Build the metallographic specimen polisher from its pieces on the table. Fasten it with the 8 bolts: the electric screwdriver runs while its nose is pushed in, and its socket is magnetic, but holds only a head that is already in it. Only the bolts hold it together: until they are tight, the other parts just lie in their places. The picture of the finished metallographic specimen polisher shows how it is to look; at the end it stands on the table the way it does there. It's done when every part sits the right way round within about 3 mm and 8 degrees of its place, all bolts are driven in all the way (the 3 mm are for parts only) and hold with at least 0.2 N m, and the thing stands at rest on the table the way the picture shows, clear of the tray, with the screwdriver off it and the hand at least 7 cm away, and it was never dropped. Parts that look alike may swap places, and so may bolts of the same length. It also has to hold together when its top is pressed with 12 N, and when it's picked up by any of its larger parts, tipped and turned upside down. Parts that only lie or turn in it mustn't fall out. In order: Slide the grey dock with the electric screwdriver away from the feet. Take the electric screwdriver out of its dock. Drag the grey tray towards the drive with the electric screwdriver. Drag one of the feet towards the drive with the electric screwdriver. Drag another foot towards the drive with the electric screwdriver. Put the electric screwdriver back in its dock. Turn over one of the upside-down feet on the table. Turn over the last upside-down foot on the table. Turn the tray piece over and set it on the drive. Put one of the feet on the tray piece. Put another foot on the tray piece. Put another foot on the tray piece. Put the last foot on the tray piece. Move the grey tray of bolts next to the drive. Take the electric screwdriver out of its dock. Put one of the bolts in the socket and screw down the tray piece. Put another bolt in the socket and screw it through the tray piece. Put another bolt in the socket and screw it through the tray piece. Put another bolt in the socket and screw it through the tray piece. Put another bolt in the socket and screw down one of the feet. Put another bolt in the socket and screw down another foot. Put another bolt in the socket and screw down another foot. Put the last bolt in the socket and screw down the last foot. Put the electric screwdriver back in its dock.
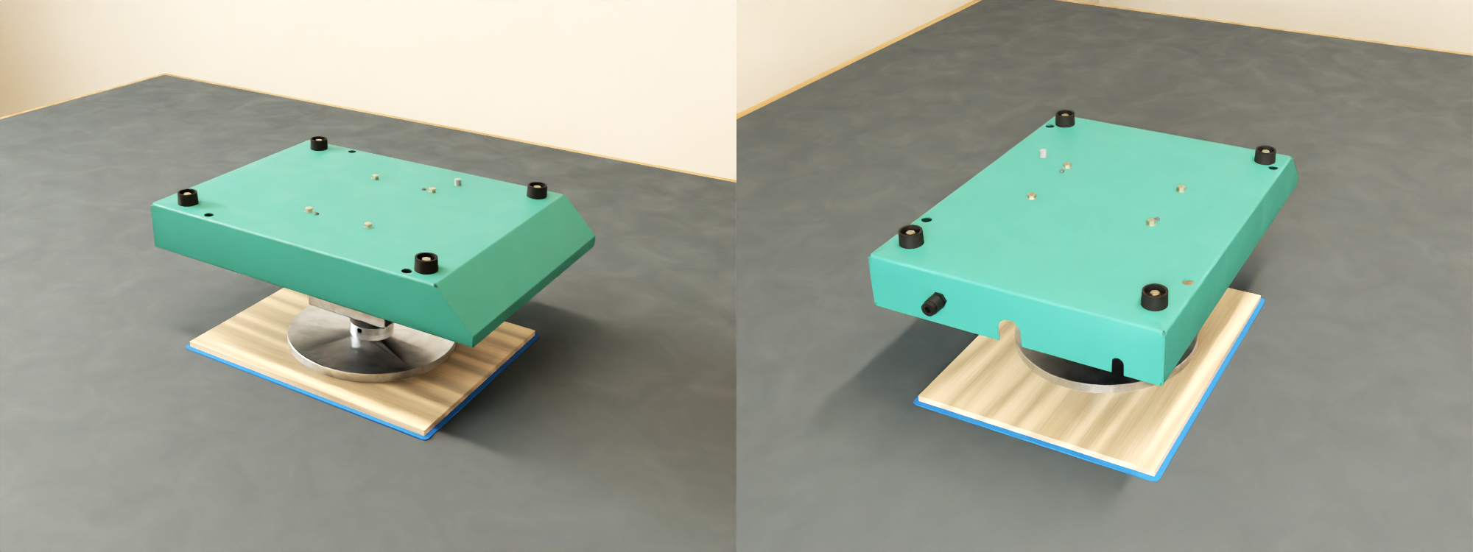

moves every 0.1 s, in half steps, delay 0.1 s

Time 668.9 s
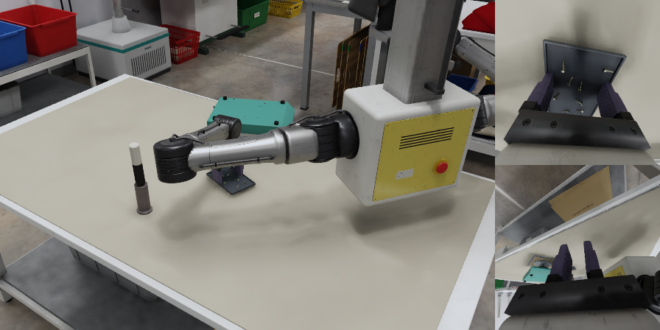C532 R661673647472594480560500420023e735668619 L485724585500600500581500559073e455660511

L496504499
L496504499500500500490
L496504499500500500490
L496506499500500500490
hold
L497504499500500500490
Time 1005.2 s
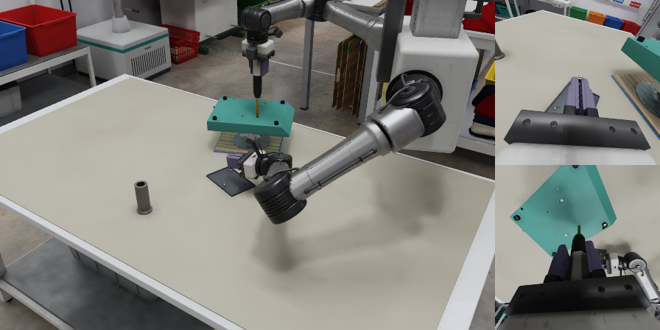C532 R512653638507599509583500444028e566610692 L486705582413514548548500587002e519670484

R501486497
R501474497
R499454496
R488454483
R473468452
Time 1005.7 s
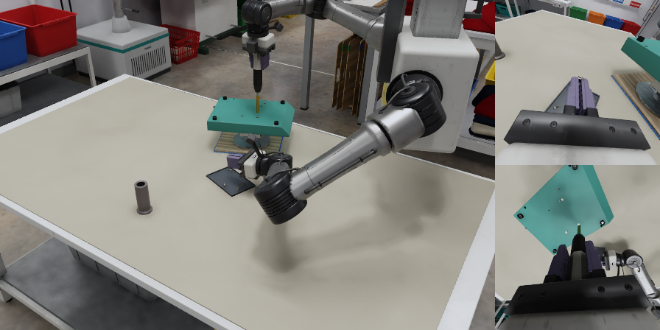C532 R512646637507599509583500444028e566608691 L486705582413514548548500587002e519670484

R460486423502500499500e440480443
R456500409
R457508407
R460512408
R461512406e443496422
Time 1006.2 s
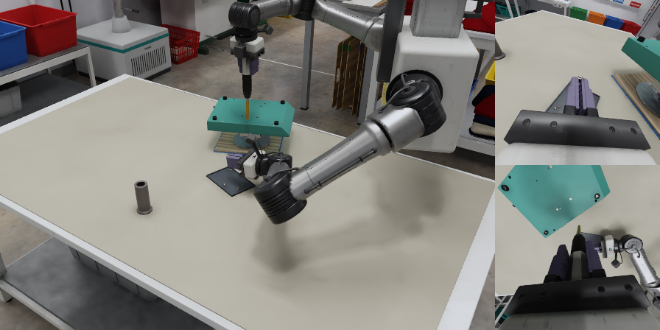C532 R502645616507599510583500444028e552605677 L486705582413514548548500588002e519670484

R463510405
R461508406
R456508409
R457512420499500503500
R468520437
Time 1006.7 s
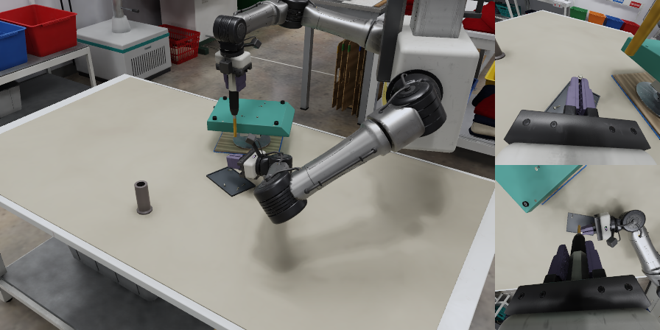C532 R492648592507599510583500444028e538605655 L486705582413514548548500588002e519670484

R481526462e485510463
R490528484
R496522499
R499512503
hold
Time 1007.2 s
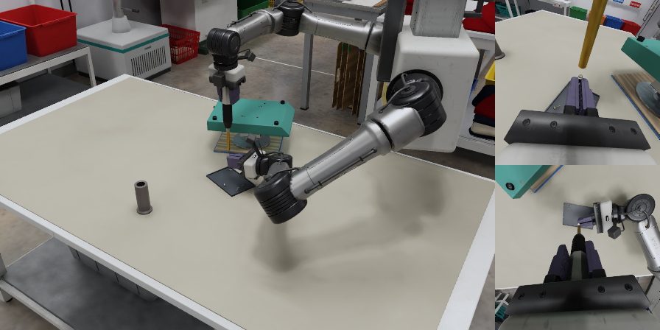C532 R488654585506599510583500444028e534608645 L486705582413514548548500587002e519670484

hold
hold
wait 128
R497506503
R495514504
R495516504
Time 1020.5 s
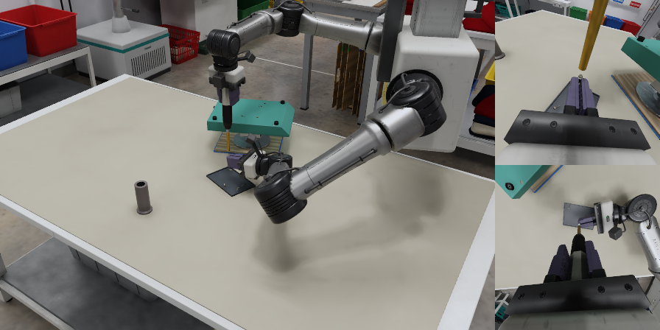C532 R488655585506599510583500444028e534609646 L486705582413514548548500587002e519670484

R497512503
R498508501
R500506500
R500506500
R501506502
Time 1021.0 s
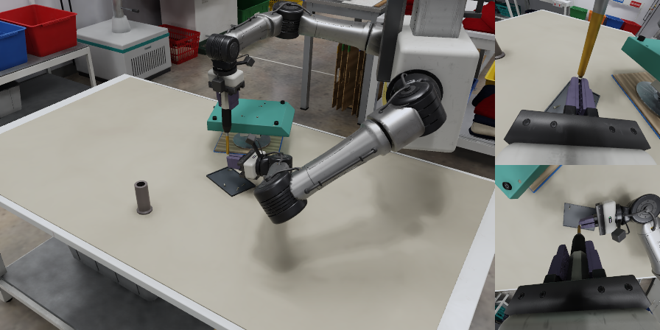C532 R487658585506599510583500444028e534611646 L486706582413514548548500587002e519670484

R501508502 L498496501501500504500
L498496501503500508500
R502508499 L497496499505500509500
R502510499 L497496499505500509500
R503510501 L496496499505500509500
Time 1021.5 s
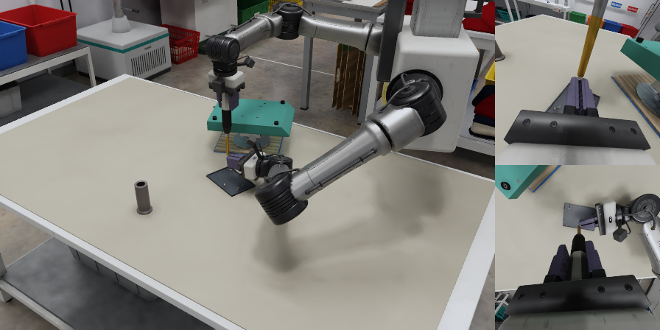C532 R487659585506599509583500444028e534612646 L486706582413510548549500587002e520671484

R501510502 L496496501505500507500
hold
R499506503502502499500
R500504500
hold
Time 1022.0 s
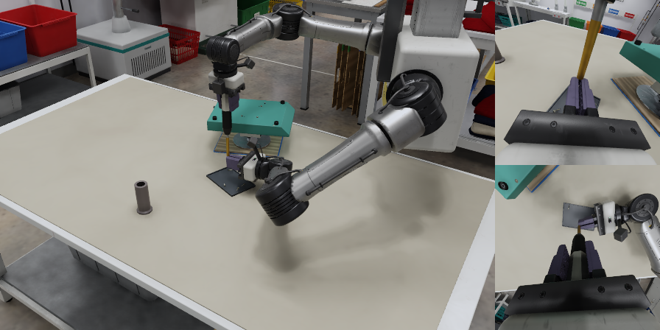C532 R487660585506599508583499444028e534612647 L485706582413506549549500587003e520672484

R504504499
R504504501 L500496500
R503506503
R502506506
R501502504
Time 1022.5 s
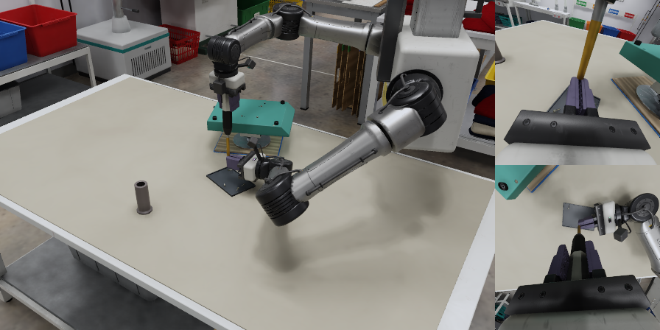C532 R488660585506599508583500444028e534612647 L485706582413506549549500587002e520672484

R499500503
R498498501
R500498500
R502500499502500499500
hold
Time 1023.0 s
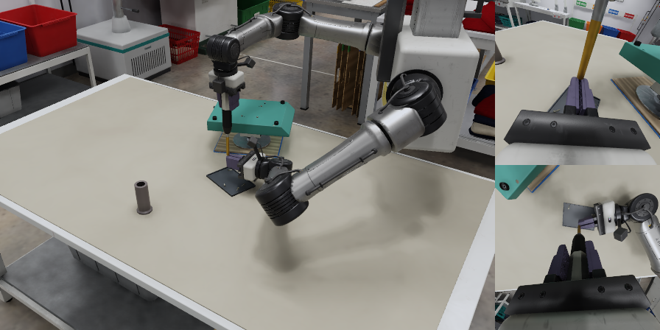C532 R488659586506599508582500443028e534612647 L485705582413506549549500587002e520672484

R501500502
hold
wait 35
L500500500500500500510
hold
hold
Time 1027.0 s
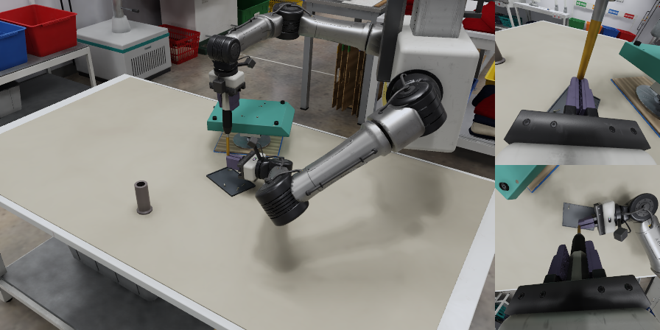C532 R488659586506599508582500443028e534612647 L485705582413506549549500587002e520672484

hold
L500498500
hold
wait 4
R497496499
R499486498
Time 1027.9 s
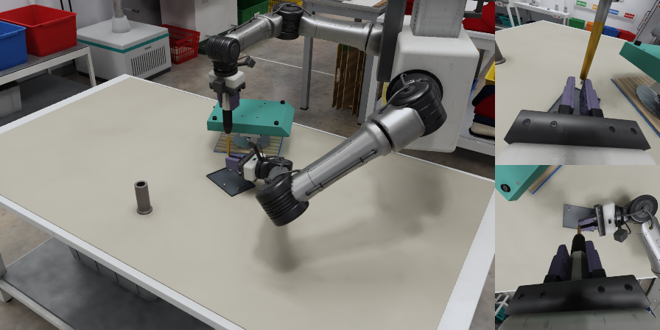C532 R488659586507599509582500443028e534612647 L485705582413506549549500587012e520672484

R499476498
R498472501
R498476501e504482499
Le495498504
R500494500
